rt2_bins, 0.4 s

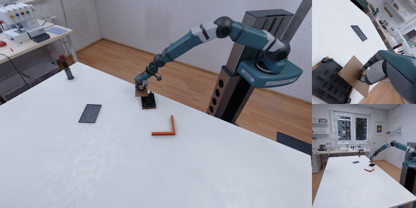R -121 -713 73, -8 2 -100, -16 -99 0, 4, tips 15 34 125, 15 61 125, 7 45 63. Base. Camera 709 -830 780, -68 18 -71, 24 97 2

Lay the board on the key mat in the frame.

0 133 128 128 128 128 129 255 128 128 128 128 128 128 128 128 128 128 128 128
